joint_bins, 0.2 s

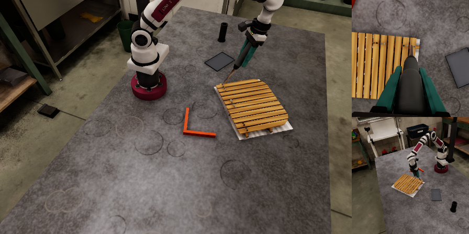R joints -23 36 82 -29 87 -37, 385 149 170, -16 -12 -98, -58 82 0, 35. Camera 403 -648 745, -23 56 -79, 93 38 0

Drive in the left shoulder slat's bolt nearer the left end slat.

132 109 153 140 103 133 78
